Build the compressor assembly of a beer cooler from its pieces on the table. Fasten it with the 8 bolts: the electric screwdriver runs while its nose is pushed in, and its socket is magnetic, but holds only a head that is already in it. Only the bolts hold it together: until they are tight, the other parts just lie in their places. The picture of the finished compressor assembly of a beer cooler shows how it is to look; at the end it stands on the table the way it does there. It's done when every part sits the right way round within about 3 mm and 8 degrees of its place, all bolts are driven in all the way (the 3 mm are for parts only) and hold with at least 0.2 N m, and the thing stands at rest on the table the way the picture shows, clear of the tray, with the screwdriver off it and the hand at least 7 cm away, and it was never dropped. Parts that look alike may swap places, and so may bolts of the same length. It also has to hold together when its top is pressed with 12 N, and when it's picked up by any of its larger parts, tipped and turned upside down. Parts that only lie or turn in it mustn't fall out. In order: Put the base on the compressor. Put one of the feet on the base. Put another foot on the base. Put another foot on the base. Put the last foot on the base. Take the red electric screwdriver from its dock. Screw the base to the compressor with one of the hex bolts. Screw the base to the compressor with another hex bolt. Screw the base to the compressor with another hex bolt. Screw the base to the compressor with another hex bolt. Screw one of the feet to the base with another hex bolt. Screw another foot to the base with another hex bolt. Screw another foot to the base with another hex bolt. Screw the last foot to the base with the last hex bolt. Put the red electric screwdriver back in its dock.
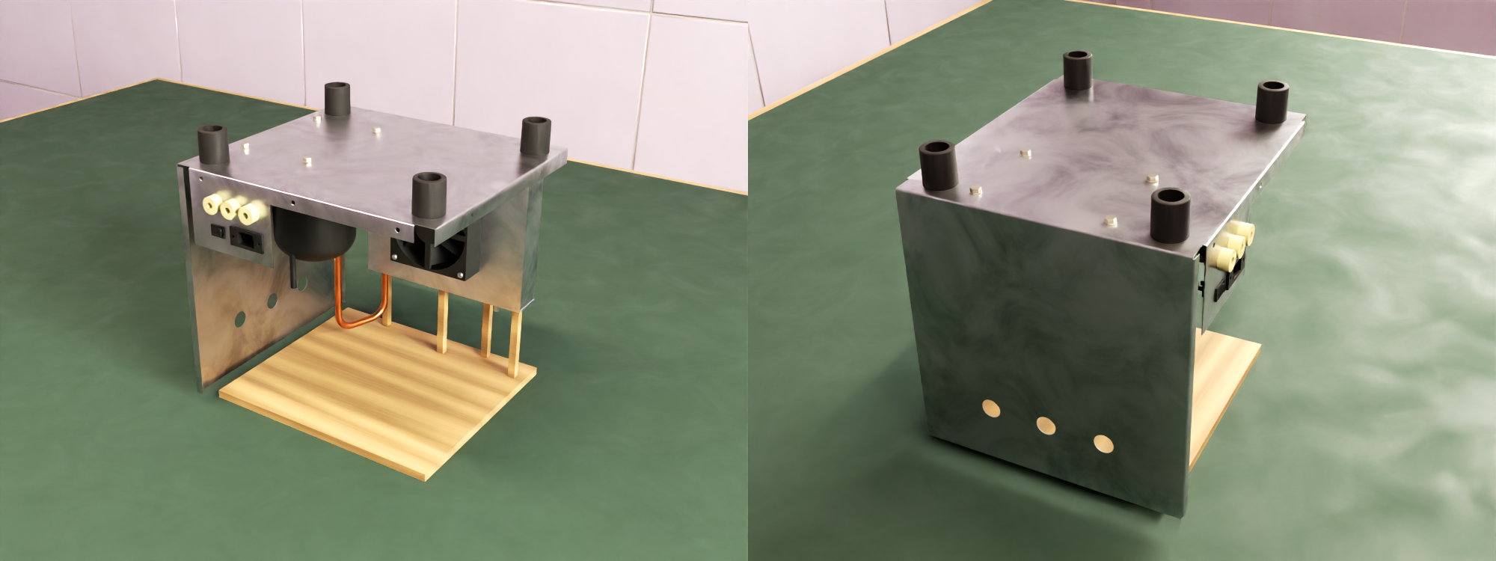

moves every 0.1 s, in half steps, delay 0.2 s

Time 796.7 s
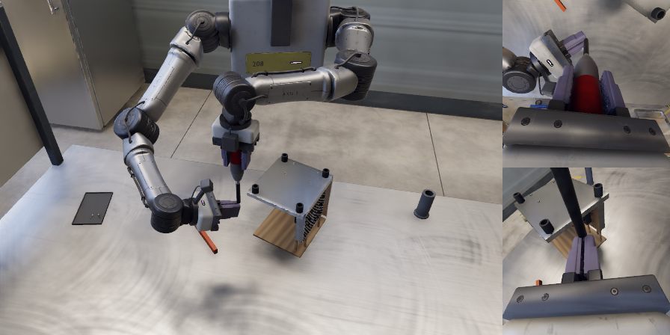C540 R492688430592523531532500405002e417666490 L493651432500600499596500471034e563615473

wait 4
R500498500
R499498504
R497496503
R499498501500500500514
R500498500500500500508
hold
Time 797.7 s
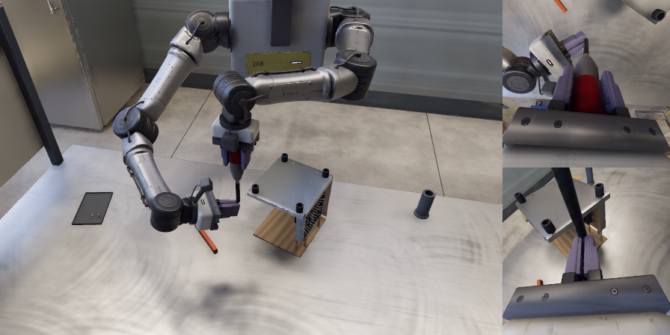C540 R492688431592523531532500405002e417666491 L493651432500600500596500471034e562615473

hold
hold
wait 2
R494506497
R488512495
R488512495
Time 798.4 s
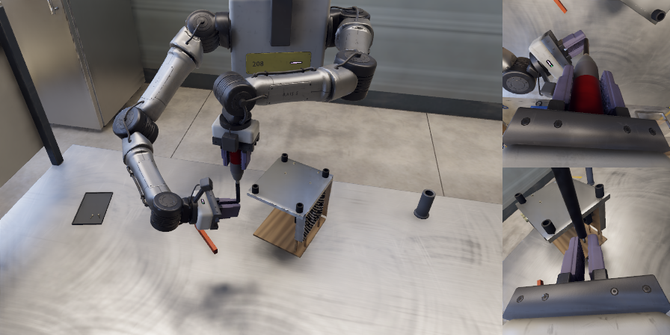C540 R492687431592523531532500405010e417666491 L493651432500600500596500471034e562615473

hold
hold
R500500500
hold
hold
hold
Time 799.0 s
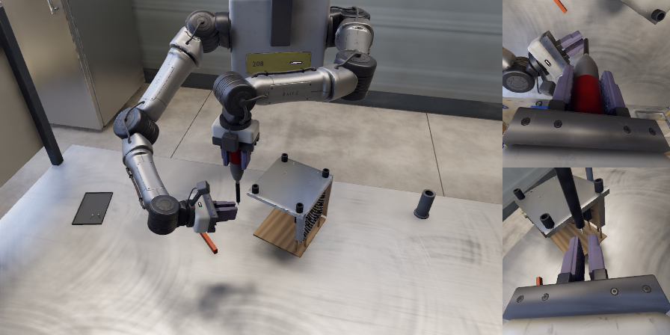C540 R490689430592523531532500405010e417666491 L493651432500600500596500471034e562615473

hold
hold
hold
hold
hold
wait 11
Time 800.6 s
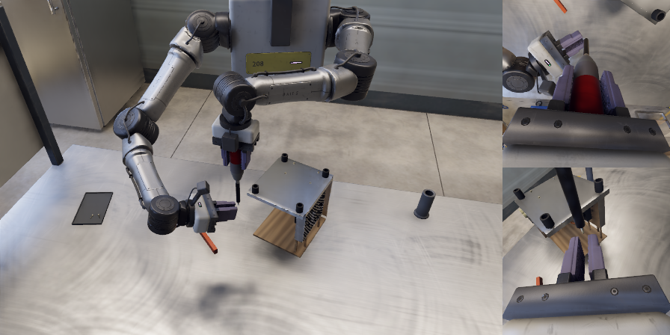C540 R490689430592523531532500405010e417666491 L493651432500600500596500471034e562615473

hold
hold
hold
hold
hold
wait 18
